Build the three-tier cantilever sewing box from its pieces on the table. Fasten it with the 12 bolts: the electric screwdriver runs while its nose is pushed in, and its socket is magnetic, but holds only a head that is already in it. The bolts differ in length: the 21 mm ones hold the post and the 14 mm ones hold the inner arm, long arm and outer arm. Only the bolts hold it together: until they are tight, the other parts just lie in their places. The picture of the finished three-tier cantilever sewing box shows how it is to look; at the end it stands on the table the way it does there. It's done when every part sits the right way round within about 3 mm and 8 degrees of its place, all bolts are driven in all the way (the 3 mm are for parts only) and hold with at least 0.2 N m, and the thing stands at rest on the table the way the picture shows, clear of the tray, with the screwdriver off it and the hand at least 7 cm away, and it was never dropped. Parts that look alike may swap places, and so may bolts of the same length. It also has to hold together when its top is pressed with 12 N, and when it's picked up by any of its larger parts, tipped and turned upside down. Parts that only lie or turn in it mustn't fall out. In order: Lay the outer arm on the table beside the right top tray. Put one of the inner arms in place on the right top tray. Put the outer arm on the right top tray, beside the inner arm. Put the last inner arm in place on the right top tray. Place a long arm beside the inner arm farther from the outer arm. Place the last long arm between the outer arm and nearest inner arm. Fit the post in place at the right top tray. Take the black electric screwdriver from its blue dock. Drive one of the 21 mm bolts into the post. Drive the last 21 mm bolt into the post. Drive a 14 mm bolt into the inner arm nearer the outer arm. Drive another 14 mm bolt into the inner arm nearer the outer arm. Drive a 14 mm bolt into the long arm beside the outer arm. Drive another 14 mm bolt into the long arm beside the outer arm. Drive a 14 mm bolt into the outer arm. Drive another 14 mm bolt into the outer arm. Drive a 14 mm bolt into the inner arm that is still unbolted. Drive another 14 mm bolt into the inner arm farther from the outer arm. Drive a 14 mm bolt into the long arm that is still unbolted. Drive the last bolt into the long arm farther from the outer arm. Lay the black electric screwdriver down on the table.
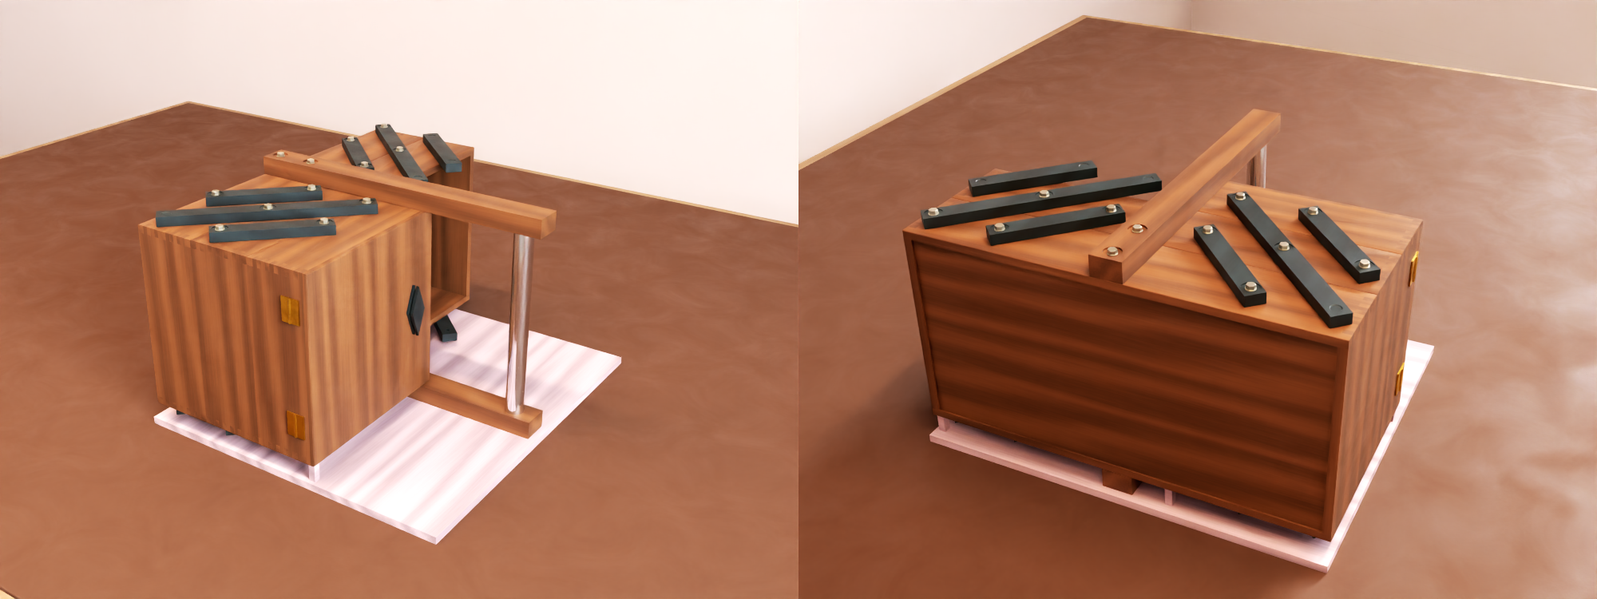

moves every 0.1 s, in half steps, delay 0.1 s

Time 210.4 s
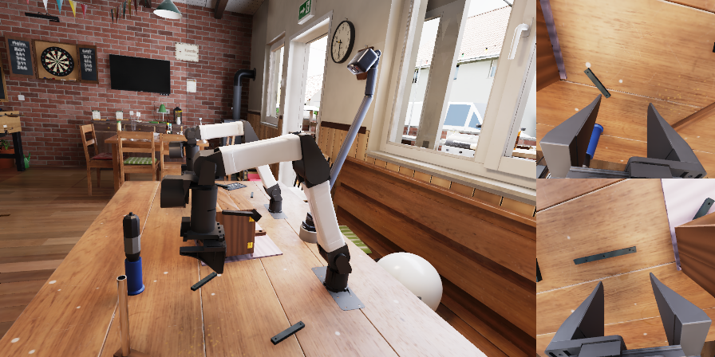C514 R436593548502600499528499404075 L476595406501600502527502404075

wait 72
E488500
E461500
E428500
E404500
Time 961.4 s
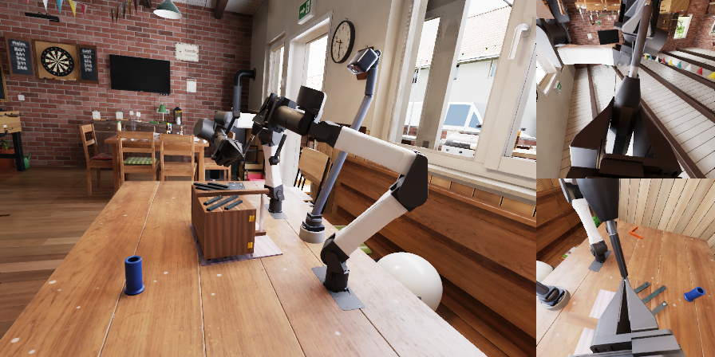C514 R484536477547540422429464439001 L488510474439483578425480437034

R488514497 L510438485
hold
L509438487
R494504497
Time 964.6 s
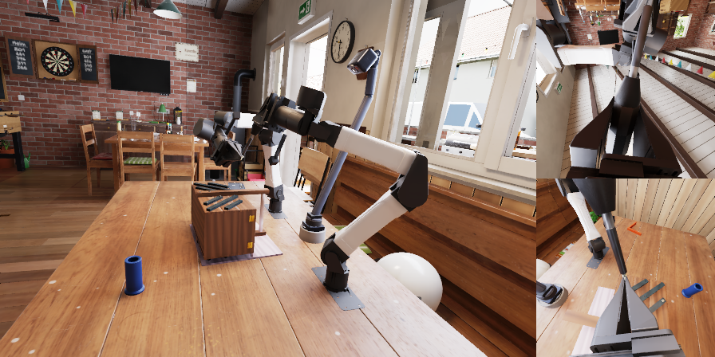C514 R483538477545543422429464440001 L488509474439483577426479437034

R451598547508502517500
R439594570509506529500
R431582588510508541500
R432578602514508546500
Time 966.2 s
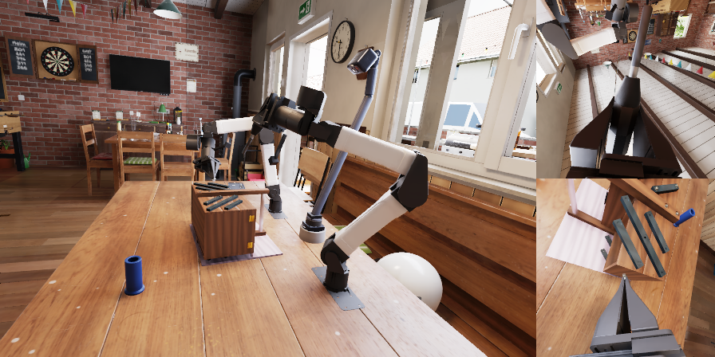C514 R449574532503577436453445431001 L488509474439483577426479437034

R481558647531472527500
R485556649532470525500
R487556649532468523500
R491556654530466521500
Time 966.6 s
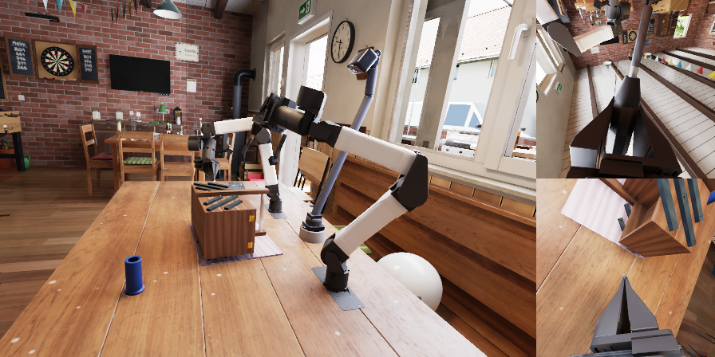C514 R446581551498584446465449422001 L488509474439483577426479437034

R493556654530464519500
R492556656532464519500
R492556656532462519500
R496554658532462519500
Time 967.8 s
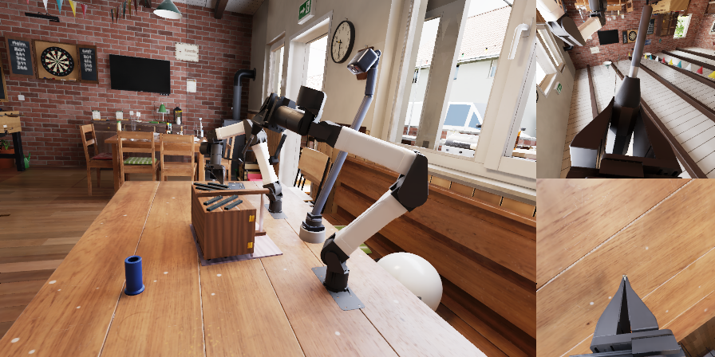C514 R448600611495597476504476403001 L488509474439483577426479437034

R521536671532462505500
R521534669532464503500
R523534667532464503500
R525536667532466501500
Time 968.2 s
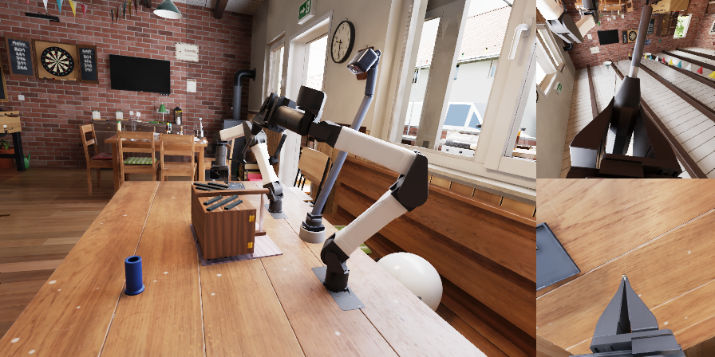C514 R452605632495599487516488402001 L488509474439483577426479437034

R528536664532470501500
R525540649530476501500
R522544623526480501500
R518554580516486498500
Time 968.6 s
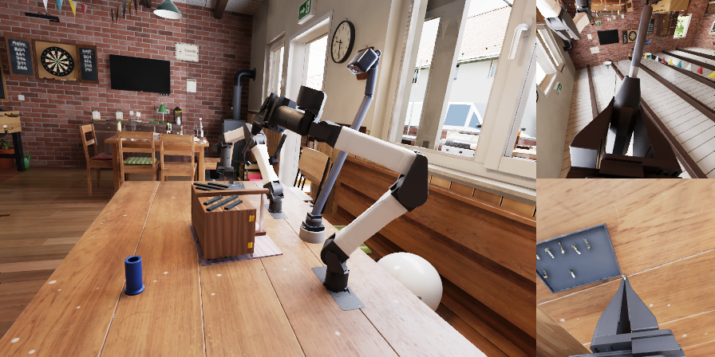C514 R457609652496600498525499403001 L488509474439483577426479437034

R514560542508490497500
R510562517502494496500
R512560501497496494500
R510550499
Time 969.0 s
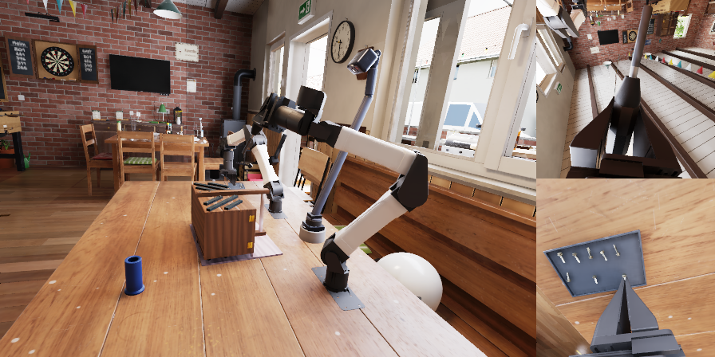C514 R459614658495600503529504404001 L488509474439483577426479437034

hold
hold
hold
hold
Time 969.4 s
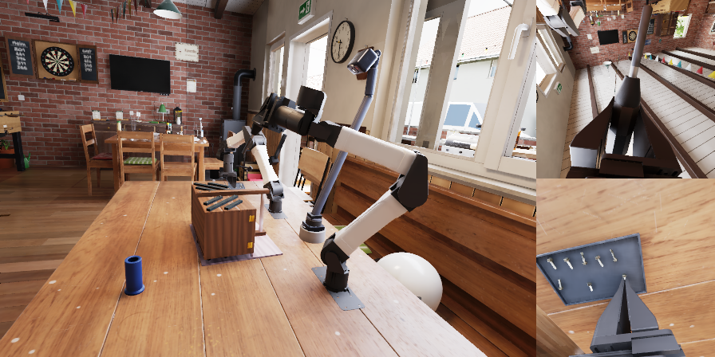C514 R460617658496600502529503404001 L488509474439483577426479437034

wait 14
R506522503500498496514
R506522503500498496506
R506522503500498496503
R506522501498498496500
R504512502500498498500
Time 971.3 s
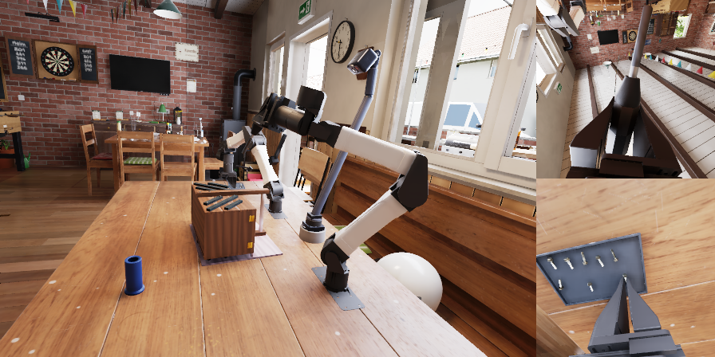C514 R459617658496600503529504404004 L488509474439483577426479437034

R499486506506498503500
R495468510510496505500
R495462512513496507500
R495458512
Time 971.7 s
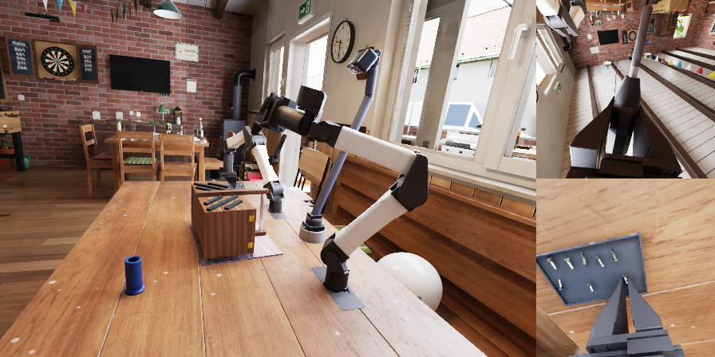C514 R459617658496600503529504404007 L488509474439483577426479437034

R495456512515496508500
R497460512513498507514
hold
hold
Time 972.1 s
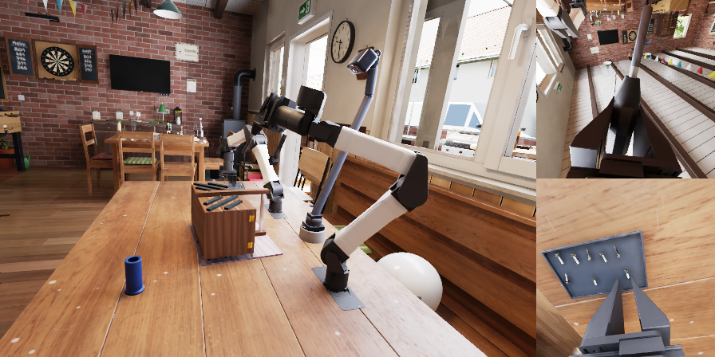C514 R458613659493600506529508405021 L488509474439483577426479437034

hold
hold
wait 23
R501484506508498503497
hold
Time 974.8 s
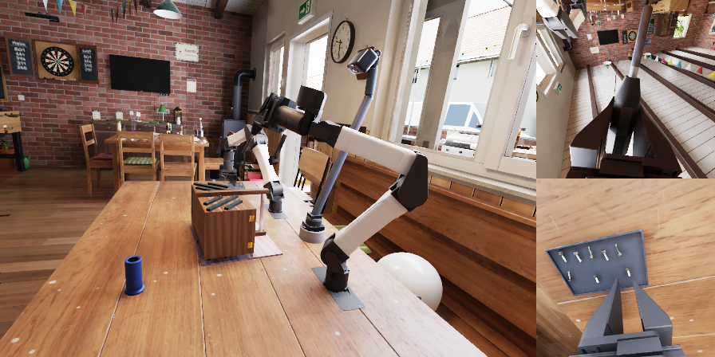C514 R458613659493600507529508405018 L488509474439483577426479437034

R502486504
R502502502502498498500
R502524498494500495500
R502532498493500493500
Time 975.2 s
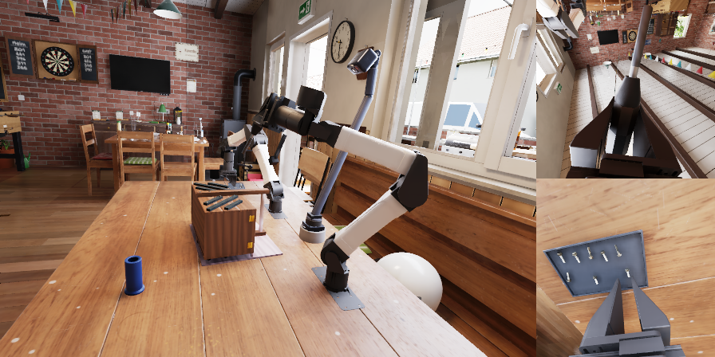C514 R458613659493600506529508405018 L488509474439483577426479437034

R502536496
R502536496491500493500
R502530498
hold
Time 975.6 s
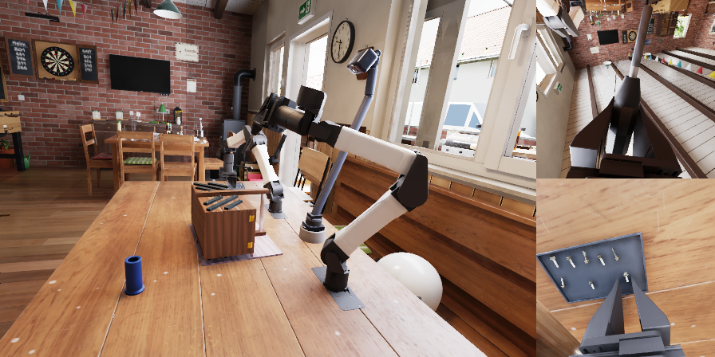C514 R459617658495600503529505404018 L488509474439483577426479437034

R500514500496500498489
hold
hold
hold
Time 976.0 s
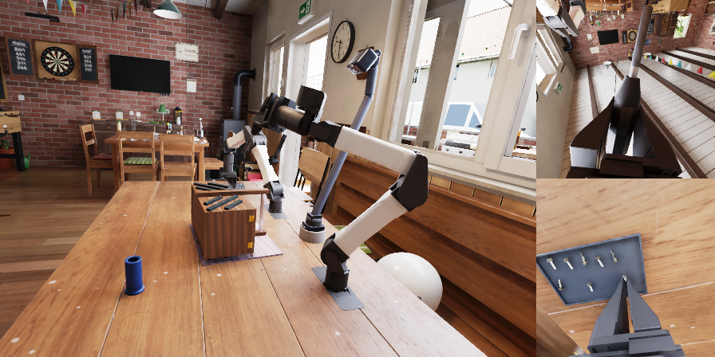C514 R459617658496600503529504404005 L488509474439483577426479436034

hold
hold
R498512502498500498495
hold
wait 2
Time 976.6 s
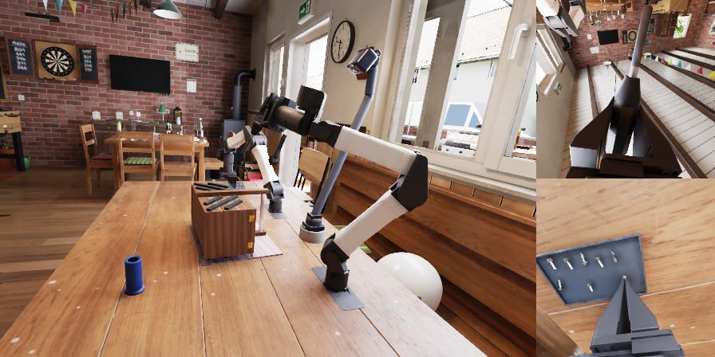C514 R459617658496600503529504404001 L488509474439483577426479436034

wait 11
R498492502500500500500
R498452502502502502500
R489424489501506506500
R477406466497512510500
R465408432491520511500
R455422387481524510500
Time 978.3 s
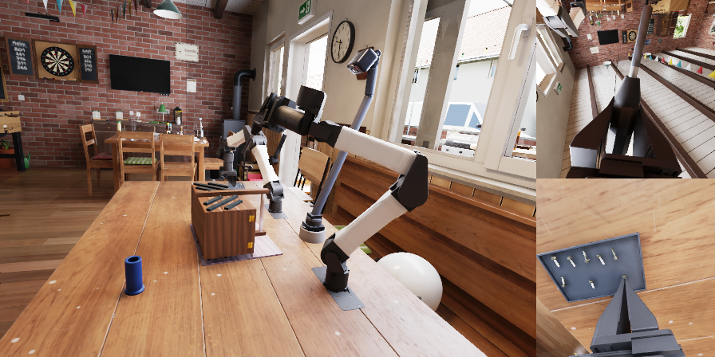C514 R458613657495600502527503404001 L488509474439483577426479436034

R446438356475526510500
R442452341471528509500
R444458338469530509500
R452460336467532505500
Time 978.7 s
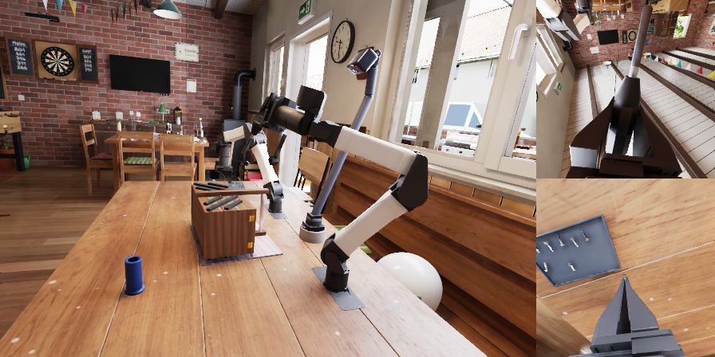C514 R450605641491599495520497402001 L488509474439483577426479436034

R460460337468534503500
R464458338468534501500
R468456336468534501500
R474454335466534499500
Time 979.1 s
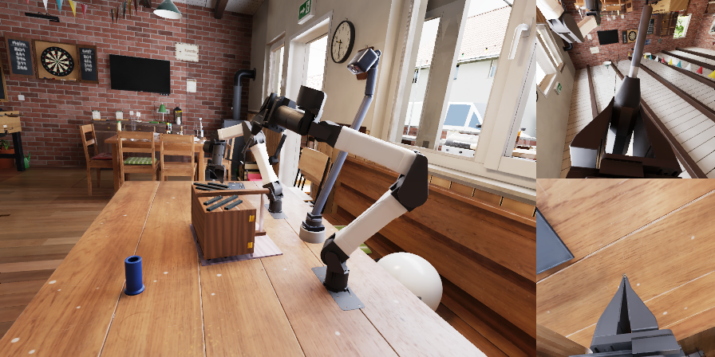C514 R443602621488598484510485402001 L488509474439483577426479436034

R478454335466534497500
R484452336464534494500
R490452336465534492500
R494448337465534490500
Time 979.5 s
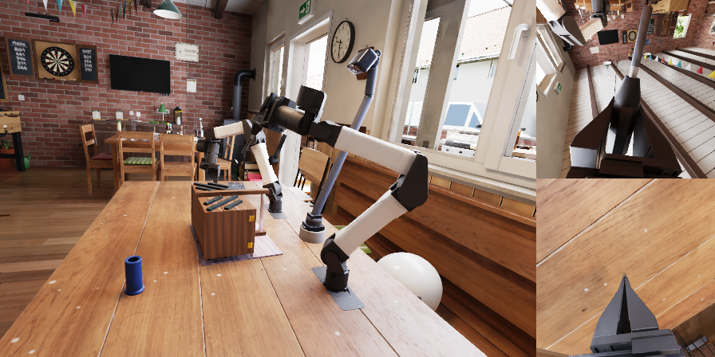C514 R438597600487595473500472404001 L488509474439483577426479436034

R496442339465534488500
R496438339465534486500
R496436341463532486500
R496438343463532488500
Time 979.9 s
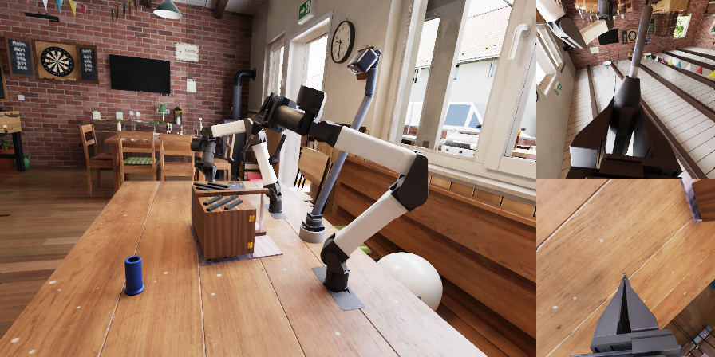C514 R436592580486592462489461409001 L488509474439483577426479436034

R499436345463530486500
R505434346463530484500
R509432346464528482500
R513430347462526480500
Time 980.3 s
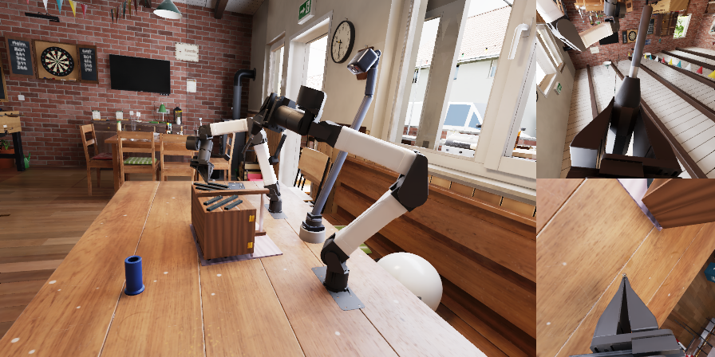C514 R435585559488586451478450417001 L488509474439483577426479436034

R519430349462524476500
R525428352462522474500
R533426355463520472500
R540424357463518470500
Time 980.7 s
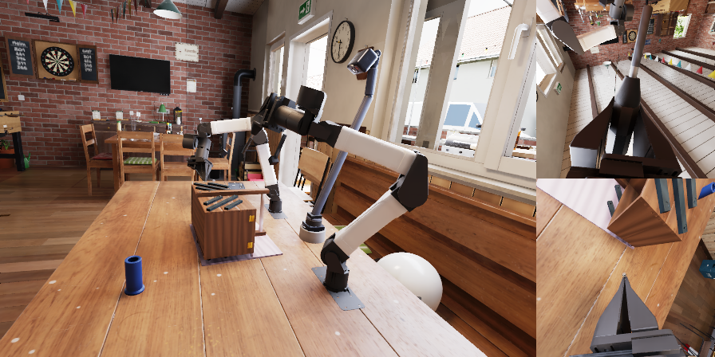C514 R438578540492580440466442426001 L488509474439483577426479436034

R548424362465516466500
R552424364465514464500
R557424369468510461500
R563424372468508459500
